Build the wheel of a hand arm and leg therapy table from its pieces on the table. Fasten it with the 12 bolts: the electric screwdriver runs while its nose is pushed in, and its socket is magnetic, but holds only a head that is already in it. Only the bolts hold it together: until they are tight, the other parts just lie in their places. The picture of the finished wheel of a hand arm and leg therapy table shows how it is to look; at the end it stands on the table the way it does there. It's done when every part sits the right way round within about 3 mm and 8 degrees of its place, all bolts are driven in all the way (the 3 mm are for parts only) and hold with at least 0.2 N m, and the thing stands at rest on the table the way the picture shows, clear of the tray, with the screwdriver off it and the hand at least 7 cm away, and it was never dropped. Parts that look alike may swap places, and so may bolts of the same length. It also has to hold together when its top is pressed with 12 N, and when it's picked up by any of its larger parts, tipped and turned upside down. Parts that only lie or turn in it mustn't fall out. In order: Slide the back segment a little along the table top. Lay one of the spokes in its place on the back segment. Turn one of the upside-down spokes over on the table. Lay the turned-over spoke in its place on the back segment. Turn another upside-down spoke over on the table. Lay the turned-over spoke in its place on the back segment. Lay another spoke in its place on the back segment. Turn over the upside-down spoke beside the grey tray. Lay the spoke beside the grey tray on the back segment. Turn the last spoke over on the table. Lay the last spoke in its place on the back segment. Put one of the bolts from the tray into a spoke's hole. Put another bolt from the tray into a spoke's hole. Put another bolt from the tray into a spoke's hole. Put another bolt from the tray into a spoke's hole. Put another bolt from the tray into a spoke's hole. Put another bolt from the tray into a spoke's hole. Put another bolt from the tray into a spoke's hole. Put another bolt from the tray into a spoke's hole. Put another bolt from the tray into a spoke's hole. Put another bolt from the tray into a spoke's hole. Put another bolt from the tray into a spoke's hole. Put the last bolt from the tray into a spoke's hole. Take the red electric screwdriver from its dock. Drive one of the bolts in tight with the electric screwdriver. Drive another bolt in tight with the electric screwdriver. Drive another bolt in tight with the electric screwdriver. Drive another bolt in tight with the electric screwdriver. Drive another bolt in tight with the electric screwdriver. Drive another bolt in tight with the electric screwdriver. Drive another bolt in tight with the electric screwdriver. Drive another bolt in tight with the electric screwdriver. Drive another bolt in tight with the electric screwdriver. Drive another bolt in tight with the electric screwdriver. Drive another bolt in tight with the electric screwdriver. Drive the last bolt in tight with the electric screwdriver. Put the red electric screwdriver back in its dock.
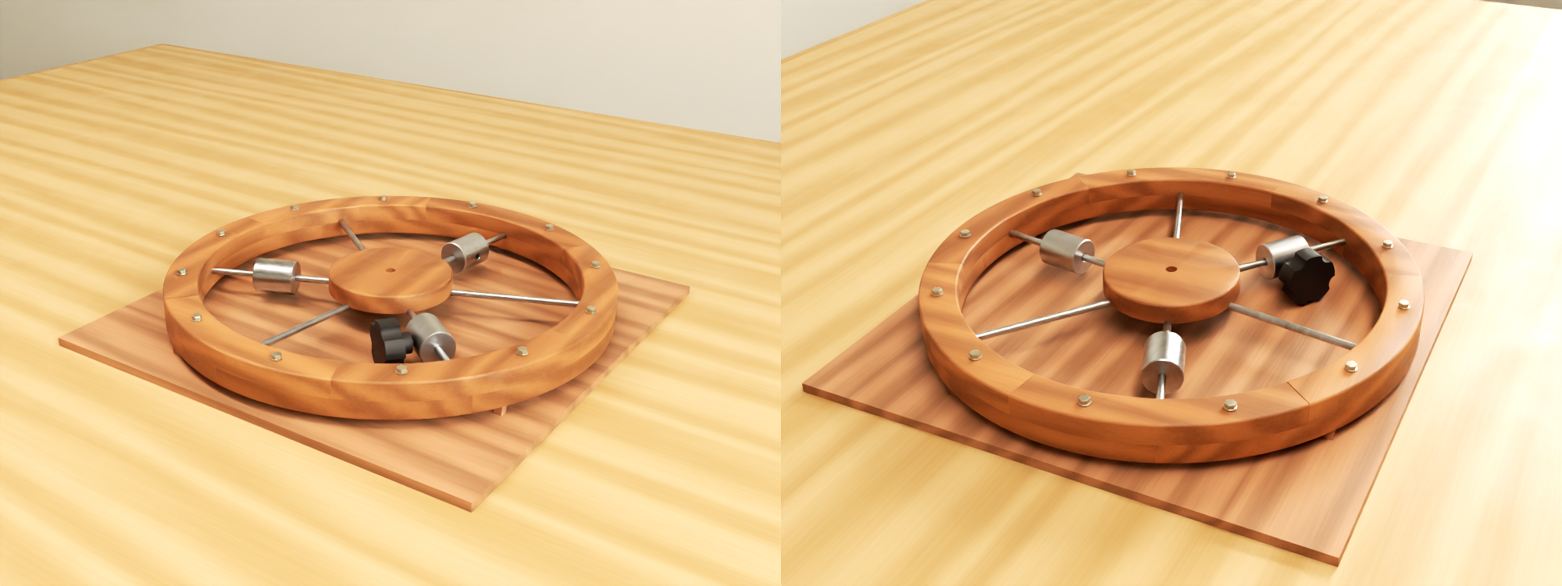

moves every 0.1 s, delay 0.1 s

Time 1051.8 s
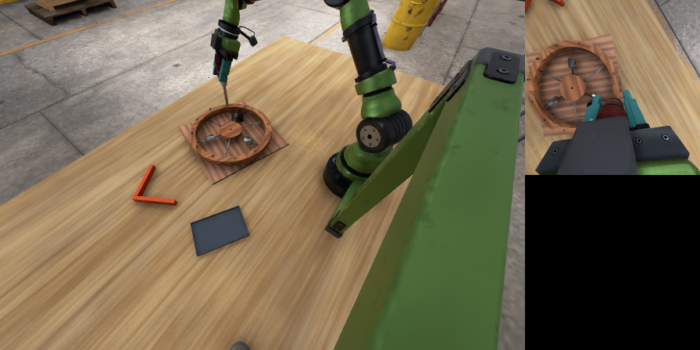C557 R463594413465591480447498585039e545526378

R501511499
hold
hold
R500510499
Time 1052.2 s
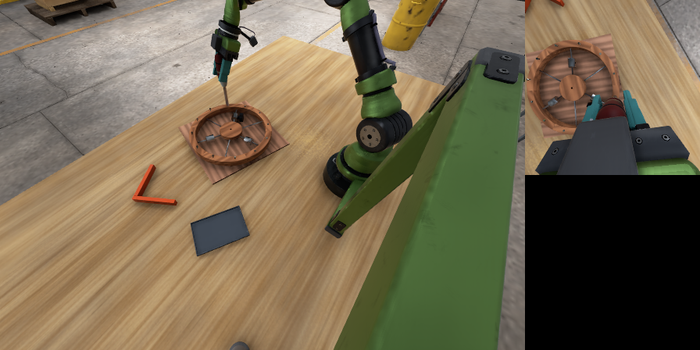C557 R463594413464591480447498585039e545526378

hold
hold
R501510499
hold
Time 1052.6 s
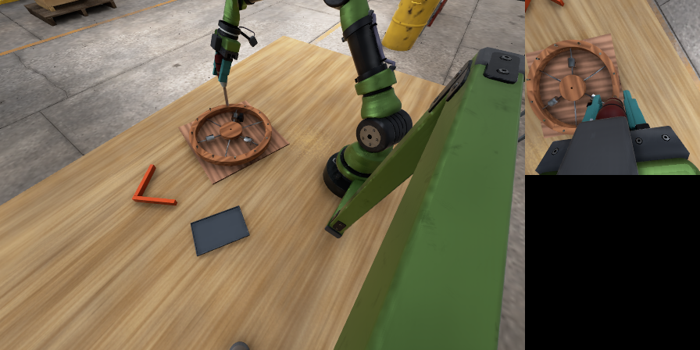C557 R463594413465591480447498585039e545526378

hold
hold
hold
R501510499
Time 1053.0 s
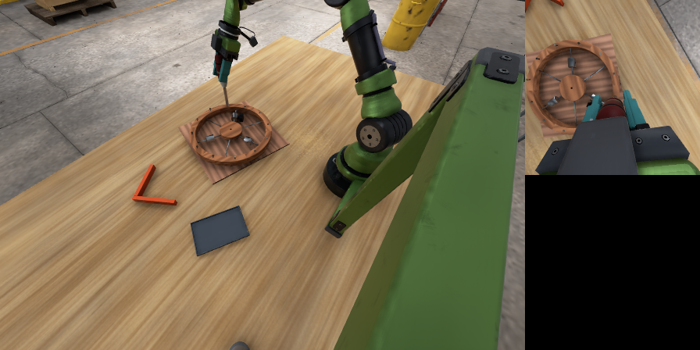C557 R463594413464591480447498585039e545526378

hold
R500511500
hold
R501510499
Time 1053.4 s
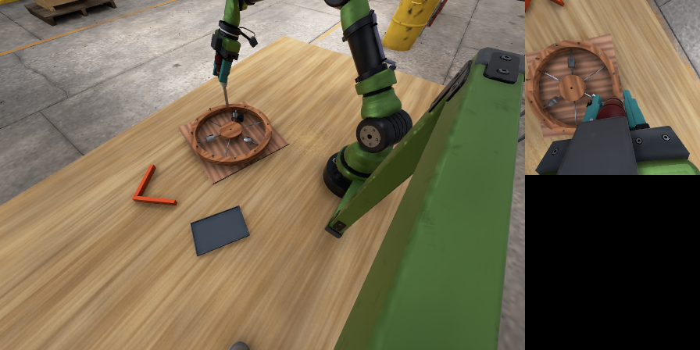C557 R463594413465591479446498584039e544527379

hold
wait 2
R501511499
hold
hold
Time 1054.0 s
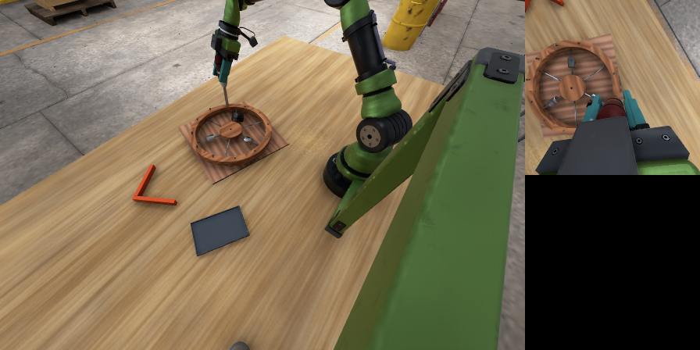C557 R463594413464591480447498585039e545526378

hold
hold
hold
hold
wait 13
